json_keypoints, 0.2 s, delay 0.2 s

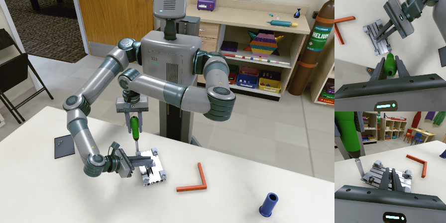R 528 72 61, -70 55 -46, 61 79 0, 10. L 481 -10 184, 0 0 -100, 43 -90 0, 36. Base. Camera 1135 379 889, -73 -27 -63, -35 94 1
{"right": {"points": [612.5, 7.0, 115.5, 519.3, 60.8, 60.4, 537.4, 84.2, 60.6]}, "left": {"points": [481.6, -9.1, 304.0, 493.1, -35.0, 184.1, 469.1, 15.7, 183.9]}, "base": [0.0, 0.0, 0.000]}

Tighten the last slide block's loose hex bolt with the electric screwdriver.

{"right": {"points": [611.2, 7.5, 112.9, 518.5, 60.9, 56.7, 536.7, 84.4, 56.7]}, "left": {"points": [494.5, 1.1, 328.5, 504.5, -20.5, 208.6, 484.6, 21.5, 208.4]}}
